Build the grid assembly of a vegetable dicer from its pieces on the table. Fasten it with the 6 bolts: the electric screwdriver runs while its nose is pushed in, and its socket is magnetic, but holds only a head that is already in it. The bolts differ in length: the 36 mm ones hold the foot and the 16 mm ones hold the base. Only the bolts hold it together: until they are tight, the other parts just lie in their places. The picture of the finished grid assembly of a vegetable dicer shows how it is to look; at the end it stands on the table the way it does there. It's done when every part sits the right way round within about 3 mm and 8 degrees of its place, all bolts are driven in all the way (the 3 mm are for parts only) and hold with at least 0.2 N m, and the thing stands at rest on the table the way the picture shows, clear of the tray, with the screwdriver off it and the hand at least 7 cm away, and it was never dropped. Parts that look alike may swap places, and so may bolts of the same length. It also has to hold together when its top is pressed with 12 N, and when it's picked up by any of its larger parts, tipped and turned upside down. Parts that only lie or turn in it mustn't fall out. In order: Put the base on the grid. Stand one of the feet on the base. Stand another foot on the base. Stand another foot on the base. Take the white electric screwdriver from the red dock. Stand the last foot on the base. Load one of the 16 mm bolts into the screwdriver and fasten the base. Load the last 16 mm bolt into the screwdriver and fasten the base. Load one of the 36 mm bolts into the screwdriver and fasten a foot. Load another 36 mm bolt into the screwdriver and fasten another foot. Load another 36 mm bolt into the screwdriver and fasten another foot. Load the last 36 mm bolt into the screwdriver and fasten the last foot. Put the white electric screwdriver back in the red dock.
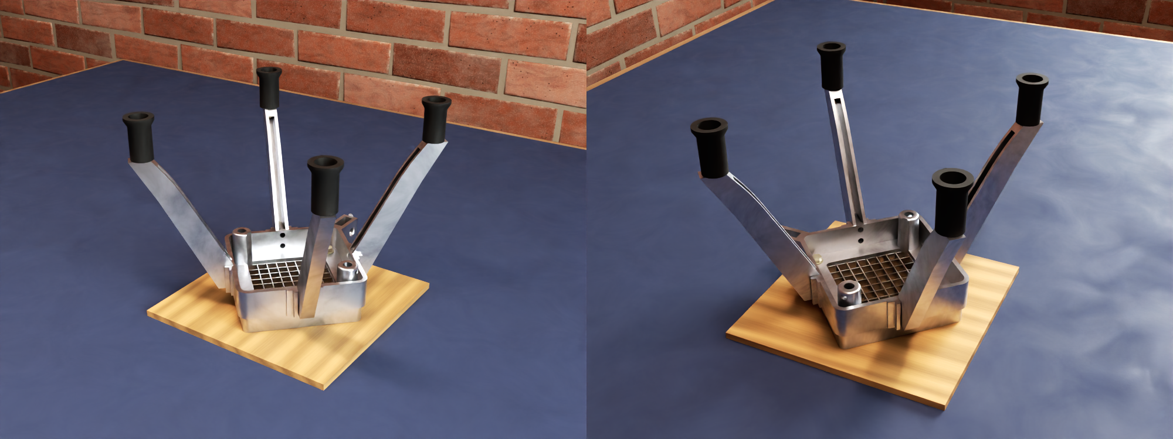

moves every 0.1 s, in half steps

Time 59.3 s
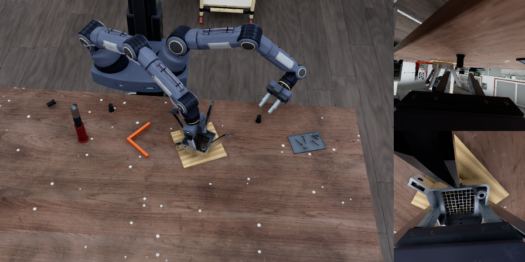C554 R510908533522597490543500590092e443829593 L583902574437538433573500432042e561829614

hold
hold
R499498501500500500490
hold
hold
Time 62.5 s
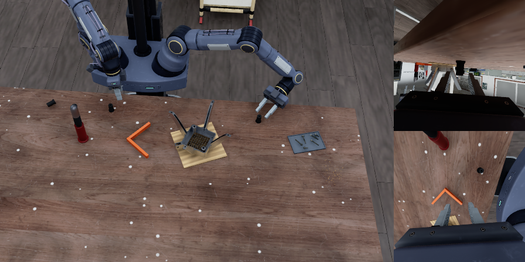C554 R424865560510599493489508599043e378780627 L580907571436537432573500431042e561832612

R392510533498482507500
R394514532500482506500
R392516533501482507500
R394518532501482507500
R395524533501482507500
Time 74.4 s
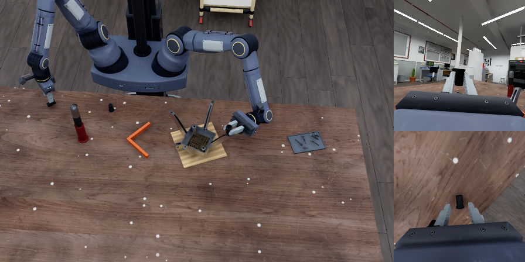C554 R338904586496600497439500579043e359783632 L537869519431463438433499574021e554830601

L500516503499500499500
L499510501
hold
hold
L500498503
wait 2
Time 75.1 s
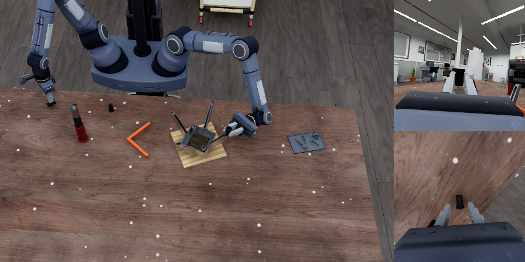C554 R338904586496600497439500579043e359783632 L537871519431464438433500574021e555832600

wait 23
L499502501
L499506501
L500506503499500501500
L500504503
hold
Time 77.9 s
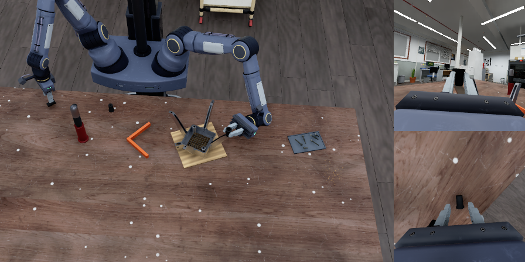C554 R338904586496600497439500579043e359783632 L537873519431463438433500574021e555833600

hold
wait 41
L499498501500500500519
hold
hold
hold
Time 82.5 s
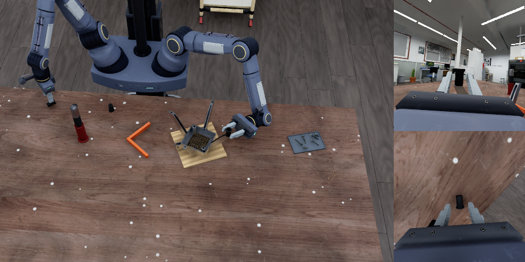C554 R338904586496600497439500579043e359783632 L537873519431463438433500574035e555833599

hold
L500498503
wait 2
R499504501 L501496504
R499514501 L511490512
R499524501 L520482522
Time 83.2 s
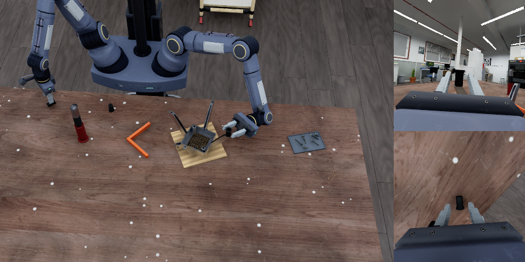C554 R338906586496600497439500579043e359784630 L538872520431463438433500574040e556833600

R499524501 L528478531501500499500
R499518501 L527472538505500493500
R499512501 L512466543513500485500
R499508501 L492458548522500474500
L467456549531502466500
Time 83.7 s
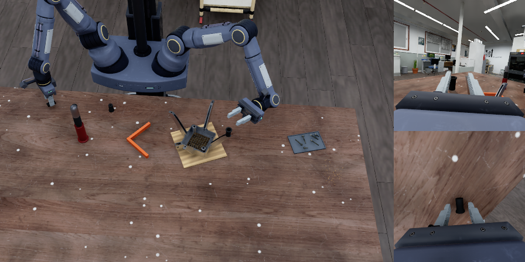C554 R338910586496600497439500579043e358785625 L541864531427481434433499574040e553819609

L448458547531502463500
L438460545533500462500
L429462543533500462500
L424462542534502463500
L429466538534502463500
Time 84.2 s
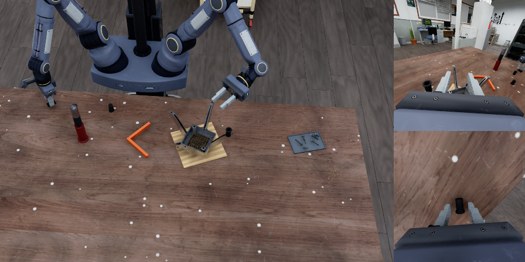C554 R338910586496600497439500579043e358785625 L526854541427521435433499574040e530791625

L436468534531502466500
L442470531528500469500
L456478526522500474500
L468482521515500481500
L478486515509500489500
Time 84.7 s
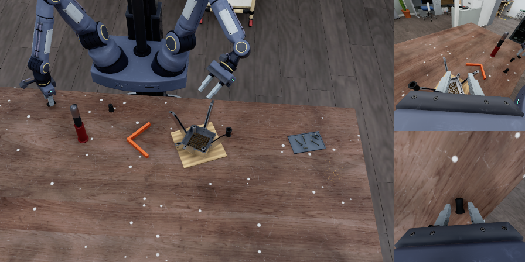C554 R338910586496600497439500579043e358785625 L512848548438554443433500574040e514782642

L484490512506502495500
L490492509
L493492507
L496496504500500500500
hold
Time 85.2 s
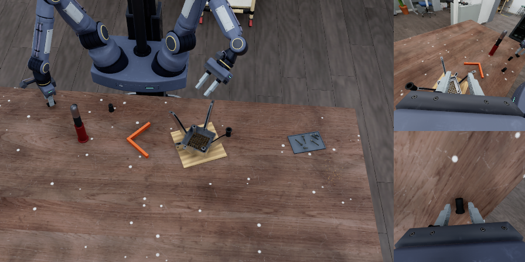C554 R338910586496600497439500579043e358785625 L510846550438556445433500575040e512781645

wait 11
R500500503
R500510503
R499522501
R499526501
R499520501
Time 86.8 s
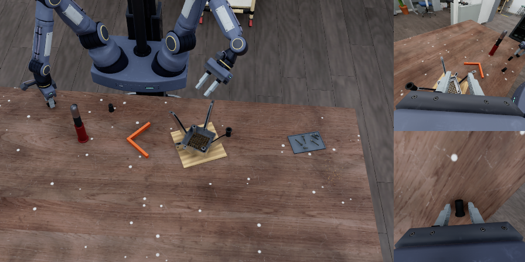C554 R337914586496600497439500579043e358787621 L510846550438556445433500575040e512781645

R500514503 L500498503
R500508503
hold
hold
R500498500499500501460
